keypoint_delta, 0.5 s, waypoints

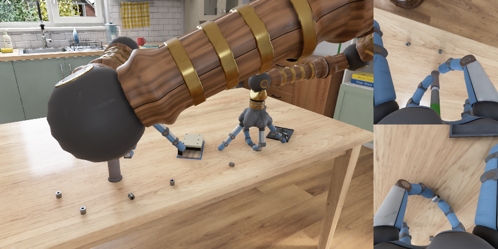R 280 524 1029, 0 100 0, 24 0 -97, 24, tips 0 -21 162, 144 0 159, 0 22 162, -144 0 160. L -160 377 706, 0 100 0, 0 0 -100, 24, tips 0 22 163, 146 0 157, 0 -22 163, -146 0 157. Base. Camera 524, 0 38 93, 100 0 0

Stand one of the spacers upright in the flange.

R500501500503500486496500514t500508501i502500498m500492501r498500498 L500500500500500505500500496t500500500i500500500m500500500r500500500 B500500500
